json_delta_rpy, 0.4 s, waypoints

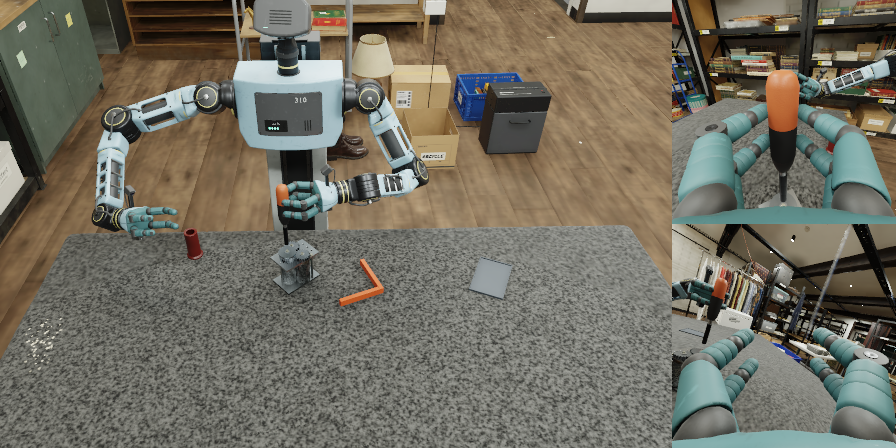R 504 -310 262, 48 83 30, 75 -56 36, 59, tips 19 -38 131, 19 37 131, -19 37 131, -19 -37 130. L 462 2 287, 27 -96 -2, -96 -27 0, 24, tips 19 19 131, 19 -21 130, -19 -21 131, -19 19 130. Base. Camera 1596 121 1146, -77 1 -63, 1 100 0

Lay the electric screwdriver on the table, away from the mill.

{"right": {"position": {"x": -0.4, "y": 0.0, "z": 0.0}, "thumb": {"thumb_x": 0.0, "thumb_y": -0.2, "thumb_z": 0.0}, "index": {"index_x": 0.0, "index_y": 0.3, "index_z": 0.0}, "middle": {"middle_x": 0.0, "middle_y": -0.4, "middle_z": 0.0}, "ring": {"ring_x": 0.0, "ring_y": -0.4, "ring_z": 0.0}}, "left": {"position": {"x": 0.0, "y": -1.1, "z": 5.4}, "rotation": {"roll": -0.1, "pitch": -0.1, "yaw": 0.0}, "grip": 0.08, "thumb": {"thumb_x": -0.1, "thumb_y": -24.1, "thumb_z": -10.8}, "index": {"index_x": -1.0, "index_y": 36.1, "index_z": -19.0}, "middle": {"middle_x": -1.0, "middle_y": 37.1, "middle_z": -20.0}, "ring": {"ring_x": -1.0, "ring_y": -35.9, "ring_z": -20.0}}}
